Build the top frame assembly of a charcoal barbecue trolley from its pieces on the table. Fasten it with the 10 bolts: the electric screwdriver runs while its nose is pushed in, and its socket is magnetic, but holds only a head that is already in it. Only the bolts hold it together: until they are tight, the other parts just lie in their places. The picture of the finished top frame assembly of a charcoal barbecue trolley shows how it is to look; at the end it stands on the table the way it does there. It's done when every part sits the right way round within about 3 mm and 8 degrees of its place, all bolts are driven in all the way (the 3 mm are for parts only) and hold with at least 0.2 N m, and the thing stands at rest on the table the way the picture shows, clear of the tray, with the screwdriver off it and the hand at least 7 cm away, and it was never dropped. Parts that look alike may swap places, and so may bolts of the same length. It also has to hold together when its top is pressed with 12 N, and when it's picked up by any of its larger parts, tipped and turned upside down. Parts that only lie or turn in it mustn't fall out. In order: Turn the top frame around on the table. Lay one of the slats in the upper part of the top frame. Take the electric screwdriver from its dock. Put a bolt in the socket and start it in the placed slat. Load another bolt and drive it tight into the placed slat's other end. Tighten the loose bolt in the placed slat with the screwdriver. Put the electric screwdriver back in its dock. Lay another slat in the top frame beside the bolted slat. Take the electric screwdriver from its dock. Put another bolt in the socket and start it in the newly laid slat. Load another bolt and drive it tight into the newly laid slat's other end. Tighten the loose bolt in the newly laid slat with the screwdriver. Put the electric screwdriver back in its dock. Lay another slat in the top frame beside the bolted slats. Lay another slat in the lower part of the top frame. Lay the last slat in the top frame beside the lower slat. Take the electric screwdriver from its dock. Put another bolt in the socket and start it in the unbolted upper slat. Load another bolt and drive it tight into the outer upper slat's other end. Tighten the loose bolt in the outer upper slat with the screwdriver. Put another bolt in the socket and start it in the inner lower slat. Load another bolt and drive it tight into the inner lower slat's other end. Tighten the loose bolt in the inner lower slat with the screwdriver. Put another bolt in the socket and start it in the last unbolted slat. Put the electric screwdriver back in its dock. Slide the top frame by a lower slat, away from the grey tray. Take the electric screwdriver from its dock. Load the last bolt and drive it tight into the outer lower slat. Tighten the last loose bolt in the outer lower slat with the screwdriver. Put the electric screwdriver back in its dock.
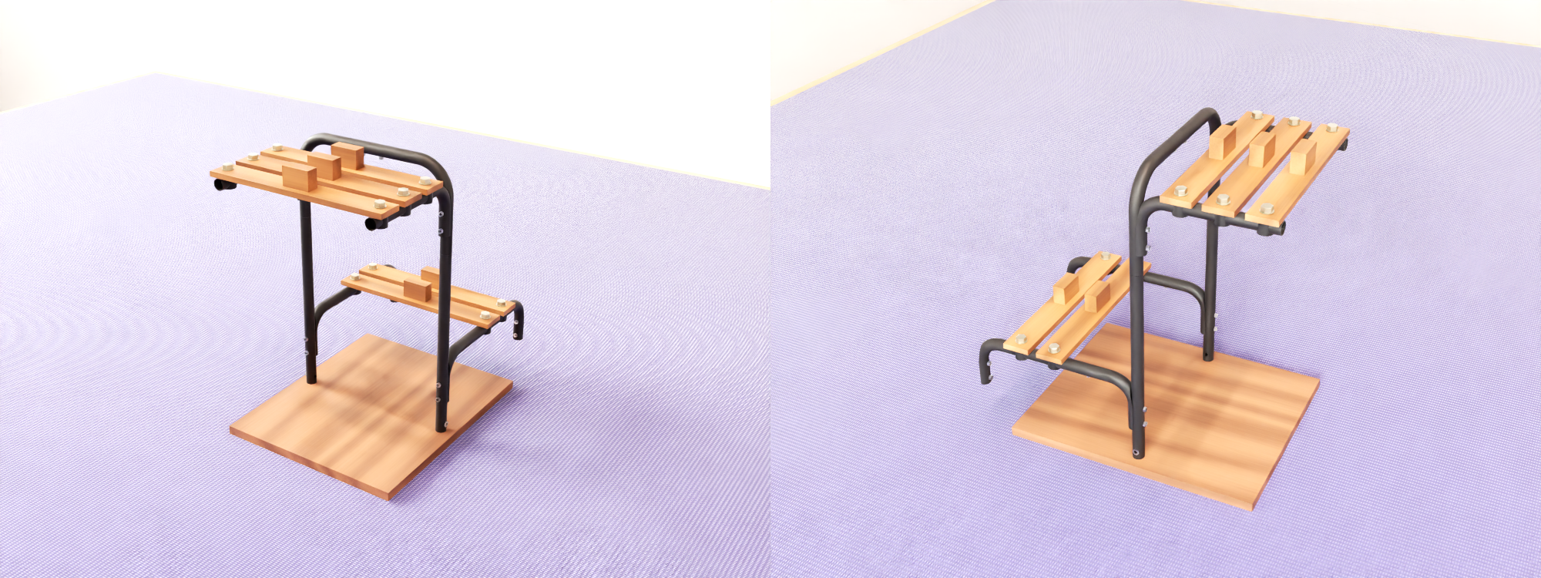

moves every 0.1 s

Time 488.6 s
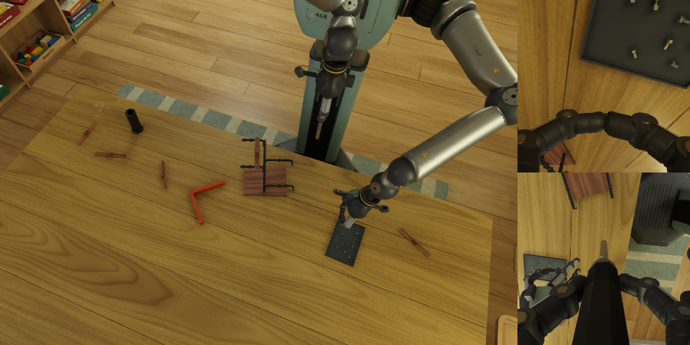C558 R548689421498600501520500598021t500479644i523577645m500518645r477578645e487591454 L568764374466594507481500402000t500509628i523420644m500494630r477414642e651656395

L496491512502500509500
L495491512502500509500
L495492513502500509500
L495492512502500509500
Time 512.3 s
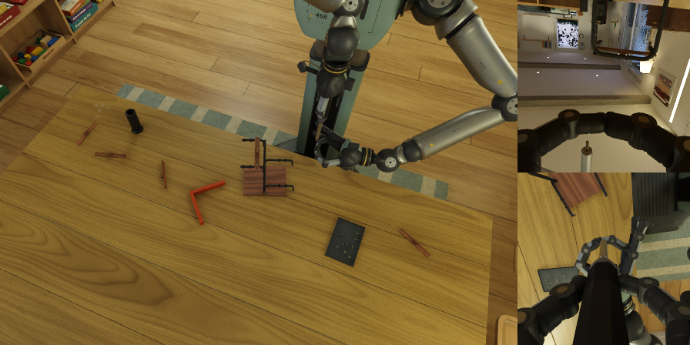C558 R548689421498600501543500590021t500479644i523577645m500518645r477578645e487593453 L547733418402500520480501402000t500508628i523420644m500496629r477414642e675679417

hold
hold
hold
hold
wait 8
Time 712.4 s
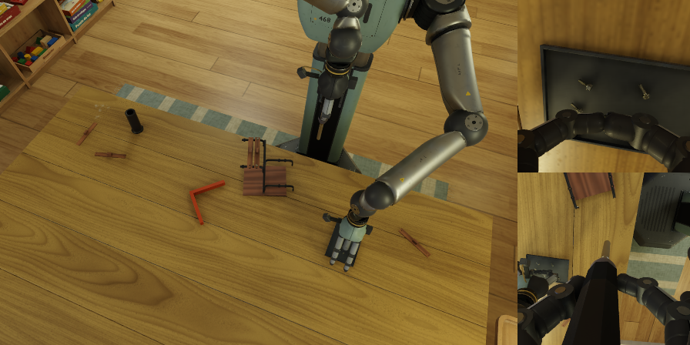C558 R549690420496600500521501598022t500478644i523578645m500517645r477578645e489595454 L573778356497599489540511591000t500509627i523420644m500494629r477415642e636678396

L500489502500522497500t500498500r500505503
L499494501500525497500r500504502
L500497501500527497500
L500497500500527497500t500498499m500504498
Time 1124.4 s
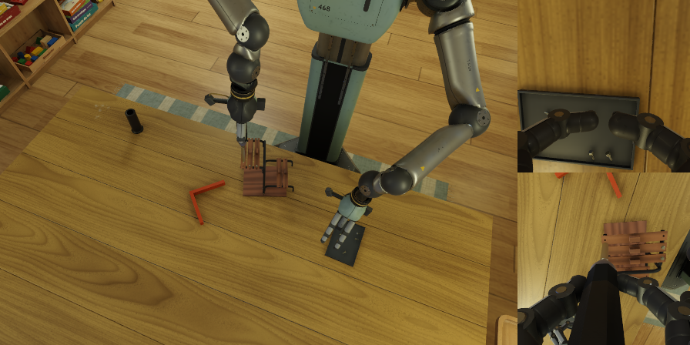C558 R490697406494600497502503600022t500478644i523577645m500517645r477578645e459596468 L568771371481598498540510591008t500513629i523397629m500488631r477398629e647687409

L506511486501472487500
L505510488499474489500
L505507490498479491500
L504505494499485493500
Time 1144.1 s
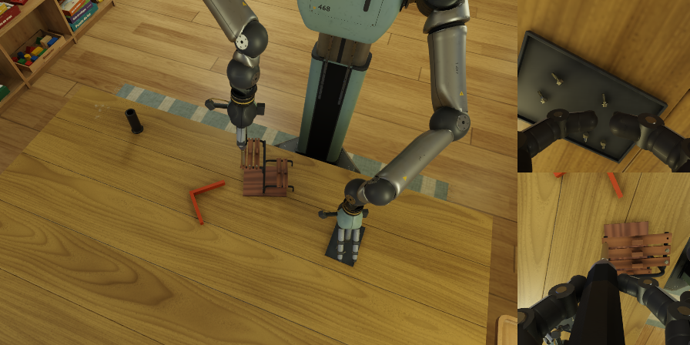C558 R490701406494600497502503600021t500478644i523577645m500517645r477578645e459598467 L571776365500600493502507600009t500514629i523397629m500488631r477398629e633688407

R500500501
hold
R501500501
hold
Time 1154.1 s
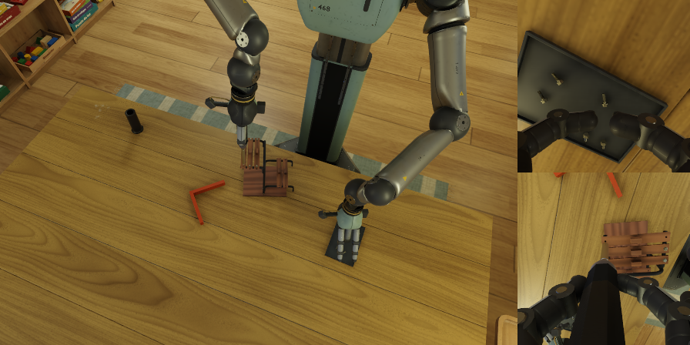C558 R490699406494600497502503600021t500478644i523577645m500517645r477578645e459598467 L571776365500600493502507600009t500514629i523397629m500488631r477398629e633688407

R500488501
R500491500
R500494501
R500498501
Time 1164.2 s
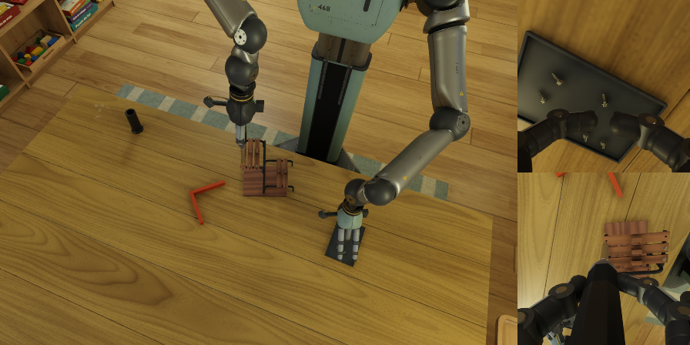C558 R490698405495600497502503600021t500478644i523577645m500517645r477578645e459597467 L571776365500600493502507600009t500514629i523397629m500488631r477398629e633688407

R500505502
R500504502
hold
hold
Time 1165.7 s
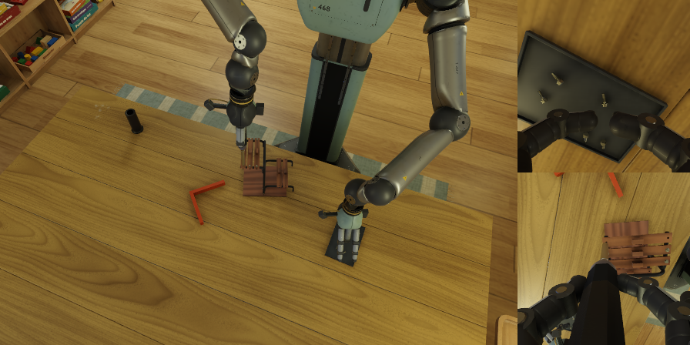C558 R490701405495600497502503600021t500478644i523577645m500517645r477578645e458599467 L571776365500600493502507600009t500514629i523397629m500488631r477398629e633688407

hold
hold
hold
hold
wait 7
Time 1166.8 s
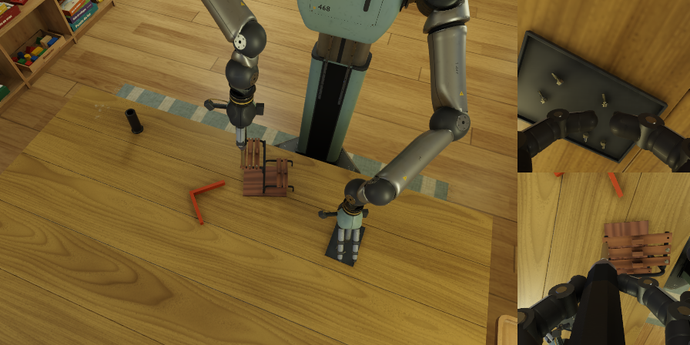C558 R490701405495600497502503600021t500478644i523577645m500517645r477578645e458599467 L571776365500600493502507600009t500514629i523397629m500488631r477398629e633688407

hold
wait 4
R500499502
R500500502
R501501501
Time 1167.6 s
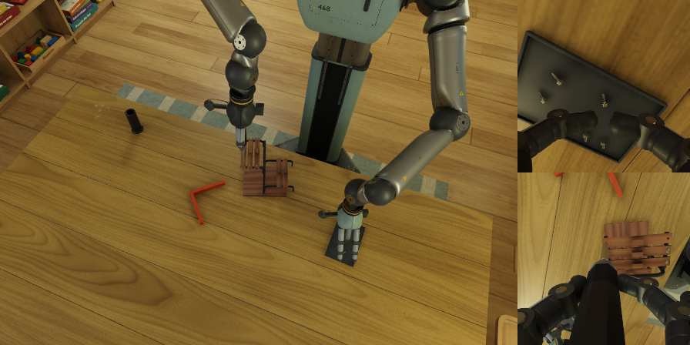C558 R490701406495600497502503600021t500478644i523577645m500517645r477578645e458599467 L571776365500600493502507600009t500514629i523397629m500488631r477398629e633688407

R501500501
R501500501
hold
R501500502
R500498502
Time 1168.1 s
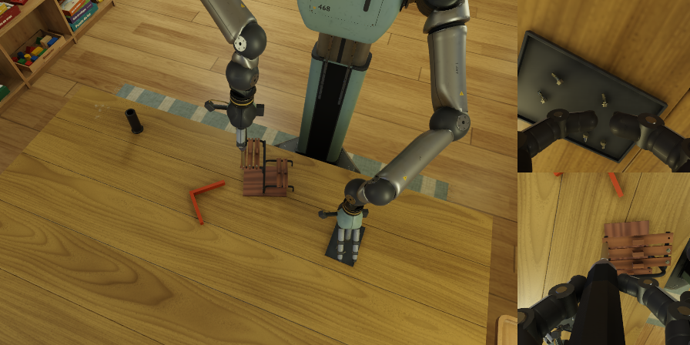C558 R490702405495600497502503600021t500478644i523577645m500517645r477578645e458599466 L571776365500600493502507600009t500514629i523397629m500488631r477398629e633688407

hold
hold
hold
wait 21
R501497502
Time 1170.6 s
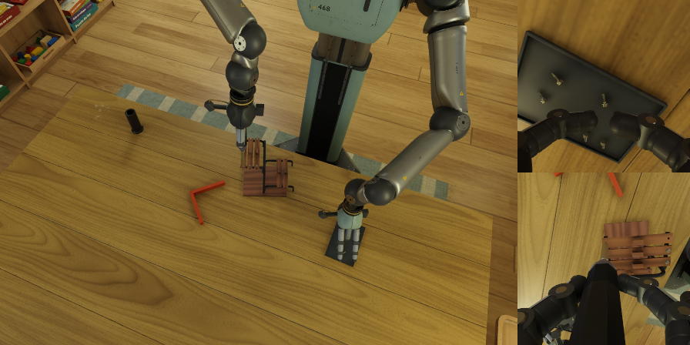C558 R490701406495600497502503600021t500478644i523577645m500517645r477578645e458599467 L571776365500600493502507600009t500514629i523397629m500488631r477398629e633688407

R501495502
R501494502
hold
R500498502
hold
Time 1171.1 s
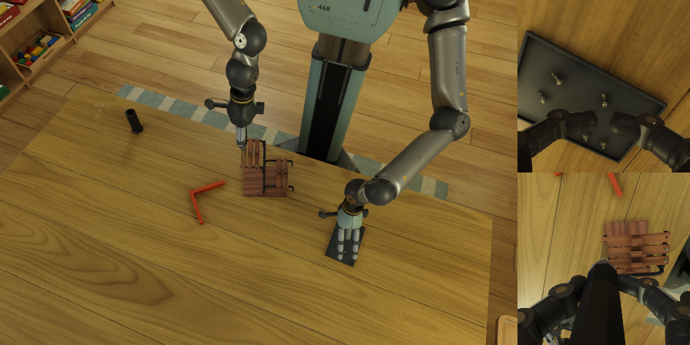C558 R490700406495600497502503600021t500478644i523577645m500517645r477578645e458599467 L571776365500600493502507600009t500514629i523397629m500488631r477398629e633688407

hold
hold
hold
hold
hold
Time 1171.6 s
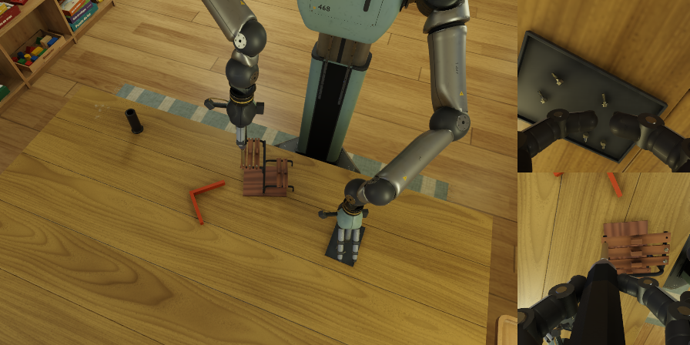C558 R490700406495600497502503600021t500478644i523577645m500517645r477578645e458599467 L571776365500600493502507600009t500514629i523397629m500488631r477398629e633688407

hold
hold
hold
hold
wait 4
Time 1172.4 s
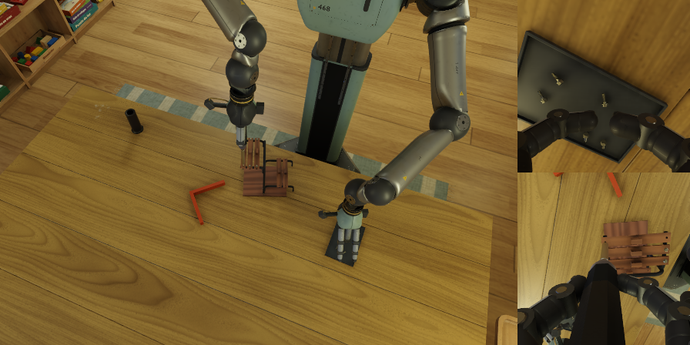C558 R490700406495600497502503600021t500478644i523577645m500517645r477578645e458599467 L571776365500600493502507600009t500514629i523397629m500488631r477398629e633688407

hold
hold
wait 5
R500499502
R500500502
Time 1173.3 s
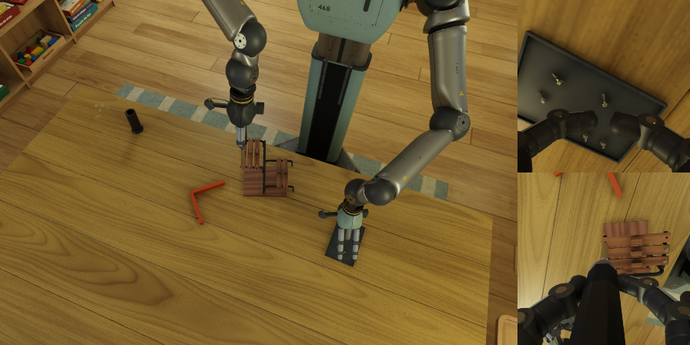C558 R490700406495600497502503600021t500478644i523577645m500517645r477578645e458599467 L571776365500600493502507600009t500514629i523397629m500488631r477398629e633688407

R500501501
R501501501
R501500501
R501500502
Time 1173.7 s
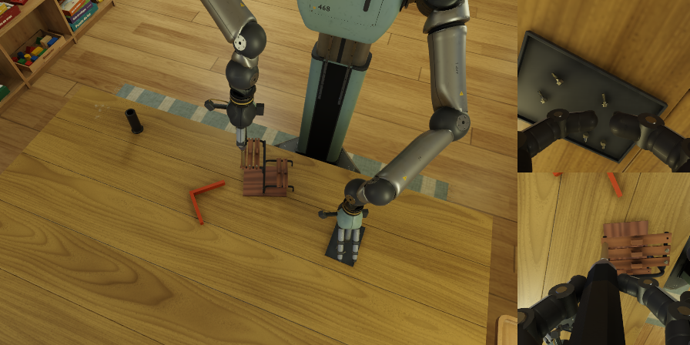C558 R490701406495600497502503600021t500478644i523577645m500517645r477578645e458599467 L571776365500600493502507600009t500514629i523397629m500488631r477398629e633688407

R500500502
R500498501
R500498501
hold
hold
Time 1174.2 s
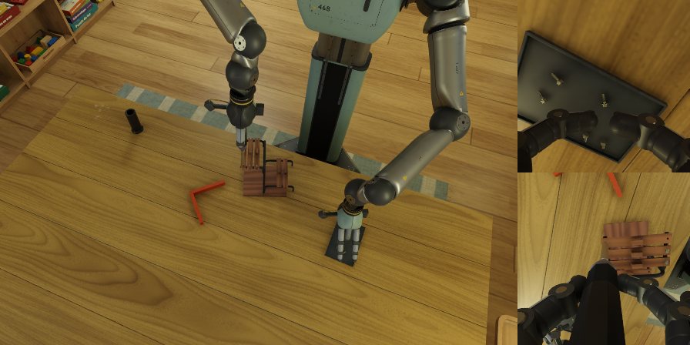C558 R490702406495600497502503600021t500478644i523577645m500517645r477578645e458599467 L571776365500600493502507600009t500514629i523397629m500488631r477398629e633688407

hold
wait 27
R501497502
R500496501
R499495500
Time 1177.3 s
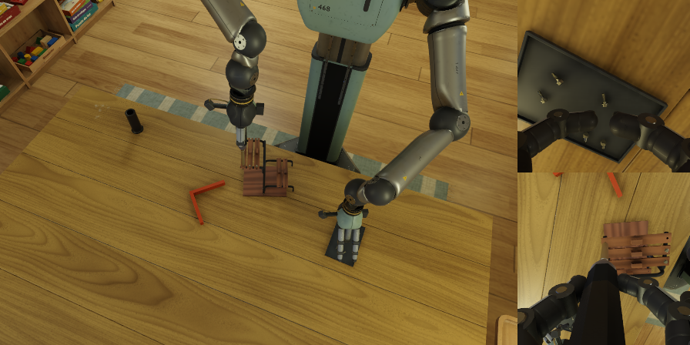C558 R490701406495600497502503600021t500478644i523577645m500517645r477578645e458599467 L571776365500600493502507600009t500514629i523397629m500488631r477398629e633688407

R499496500
hold
hold
hold
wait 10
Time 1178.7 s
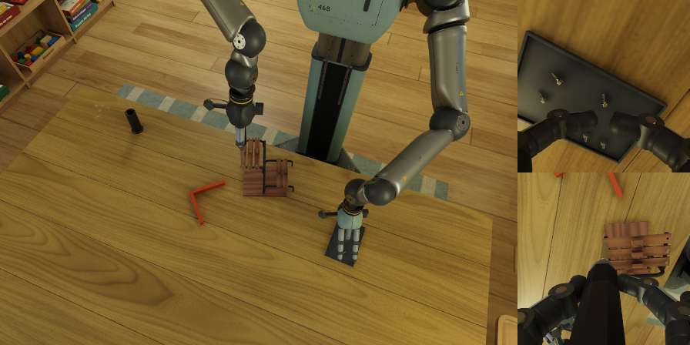C558 R489700406495600497502503600021t500478644i523577645m500517645r477578645e458599467 L571776365500600493502507600009t500514629i523397629m500488631r477398629e633688407

hold
hold
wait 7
R501500501
hold
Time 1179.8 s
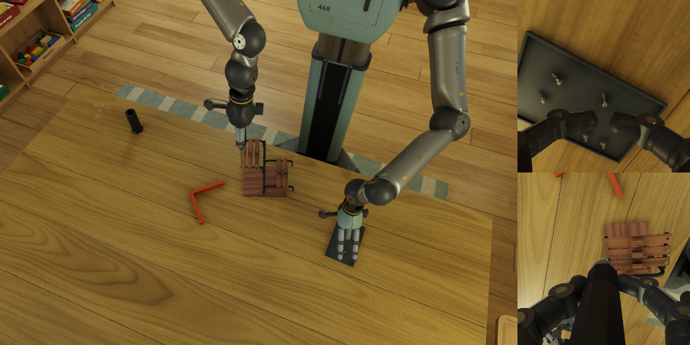C558 R489701406495600497502503600021t500478644i523577645m500517645r477578645e458599467 L571776365500600493502507600009t500514629i523397629m500488631r477398629e633688407

R500500502
R500500502
hold
hold
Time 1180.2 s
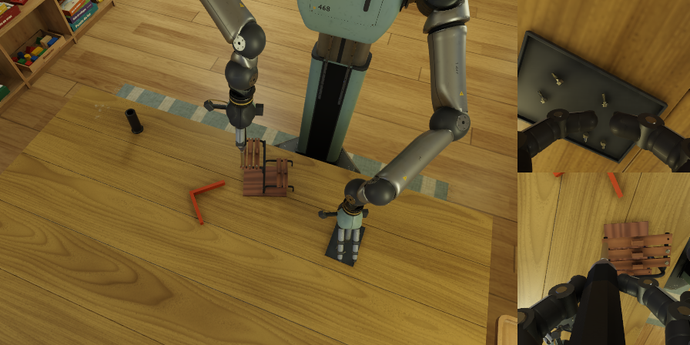C558 R489701406495600497502503600021t500478644i523577645m500517645r477578645e458599467 L571776365500600493502507600009t500514629i523397629m500488631r477398629e633688407

R501499501
R501500501
R500500501
R500498502
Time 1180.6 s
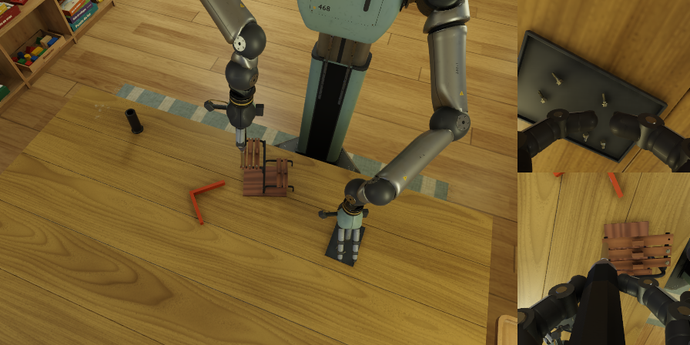C558 R489702406495600497502503600021t500478644i523577645m500517645r477578645e458600467 L571776365500600493502507600009t500514629i523397629m500488631r477398629e633688407

hold
hold
hold
hold
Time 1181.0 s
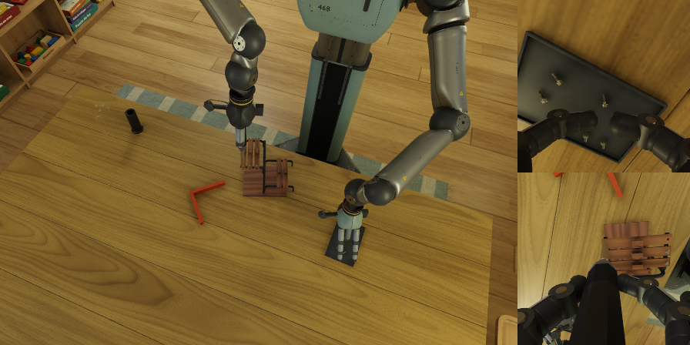C558 R489702406495600497502503600021t500478644i523577645m500517645r477578645e458600467 L571776365500600493502507600009t500514629i523397629m500488631r477398629e633688407

hold
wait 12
R500497501
R501494501
R501491501
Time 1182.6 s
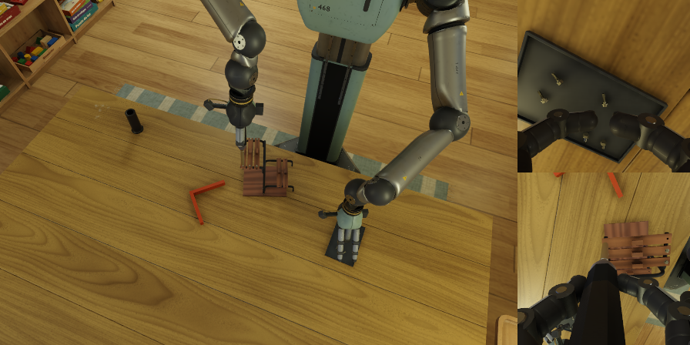C558 R489700406495600497502503600021t500478644i523577645m500517645r477578645e458599467 L571776365500600493502507600009t500514629i523397629m500488631r477398629e633688407

R501489502
R501488502
R502490501
R502494501
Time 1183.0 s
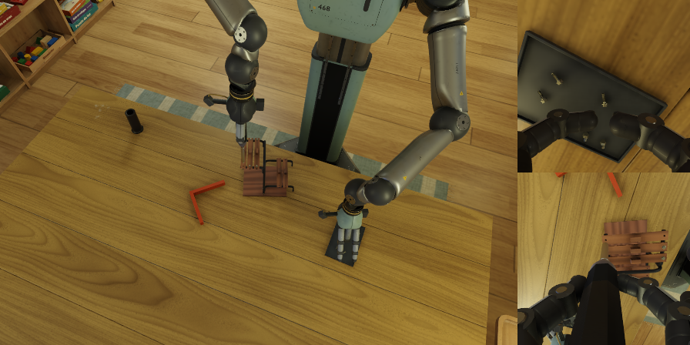C558 R490697406495600497502503600021t500478644i523577645m500517645r477578645e458597468 L571776365500600493502507600009t500514629i523397629m500488631r477398629e633688407

hold
R500499502
hold
hold
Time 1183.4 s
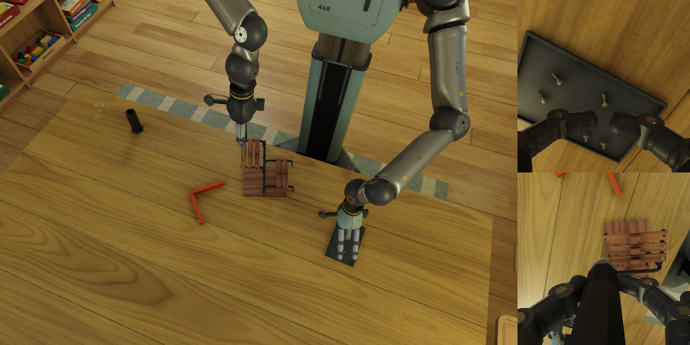C558 R490697406495600497502503600021t500478644i523577645m500517645r477578645e458597468 L571776365500600493502507600009t500514629i523397629m500488631r477398629e633688407

hold
hold
R501499501
hold
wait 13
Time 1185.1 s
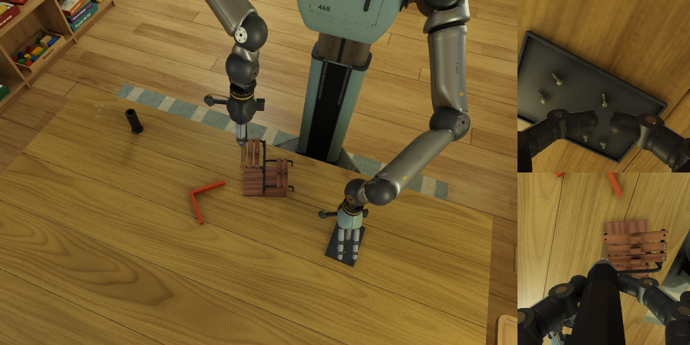C558 R490697406495600497502503600021t500478644i523577645m500517645r477578645e458597468 L571776365500600493502507600009t500514629i523397629m500488631r477398629e633688407

hold
hold
hold
hold
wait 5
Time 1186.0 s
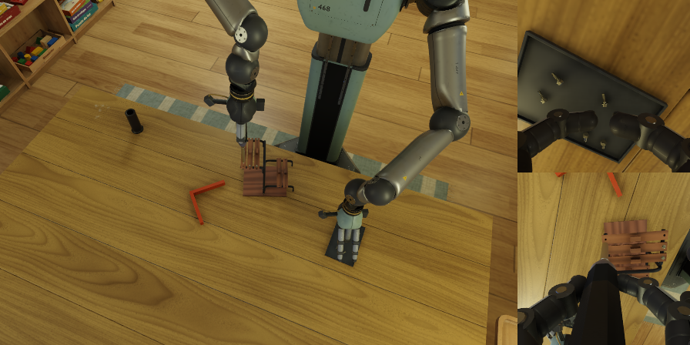C558 R490697406495600497502503600021t500478644i523577645m500517645r477578645e458597468 L571776365500600493502507600009t500514629i523397629m500488631r477398629e633688407

hold
hold
hold
hold
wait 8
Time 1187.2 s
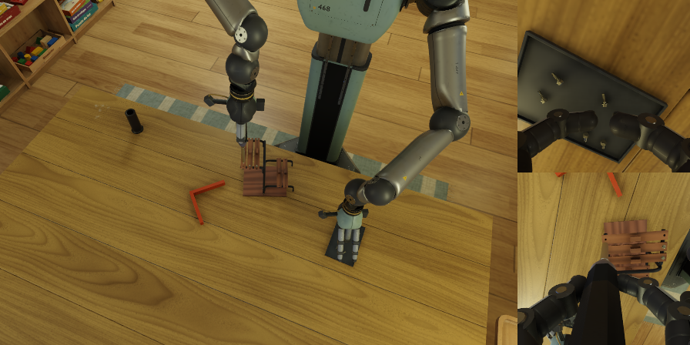C558 R490697406495600497502503600021t500478644i523577645m500517645r477578645e458597468 L571776365500600493502507600009t500514629i523397629m500488631r477398629e633688407

hold
hold
hold
hold
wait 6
